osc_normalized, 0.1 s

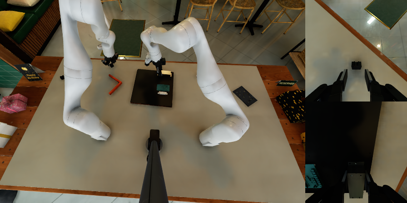R 542 -24 51, -2 -26 -97, 100 -6 0, 35. L 605 375 60, 26 24 -94, 68 -73 0, 41. Camera -97 3 805, 45 2 -89, 5 -100 0

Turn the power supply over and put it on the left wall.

[0.000, 0.003, -0.016, 0.000, 0.000, 0.000, 0.41, 0.000, 0.000, 0.000, 0.000, 0.000, 0.000, 0.03]
